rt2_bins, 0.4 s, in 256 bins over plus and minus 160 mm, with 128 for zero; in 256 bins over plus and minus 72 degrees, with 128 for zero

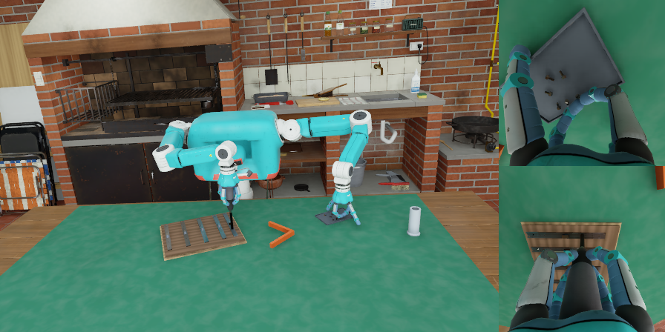R 441 34 905, -2 -2 -100, 93 -37 -1, 23, tips 0 -17 123, 17 0 123, 0 19 122, -19 0 123. L 328 488 771, 0 0 -100, -63 78 0, 0, tips 0 6 111, 87 0 115, 0 -6 111, -91 0 113. Base. Camera 1813 335 1543, -93 -14 -33, -13 99 -7

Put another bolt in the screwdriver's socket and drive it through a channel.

0 135 113 151 139 130 128 240 128 128 128 128 128 128 129 128 128 128 128 128 138 104 166 128 128 111 255 128 127 128 128 128 128 128 129 128 128 128 128 128 128 128
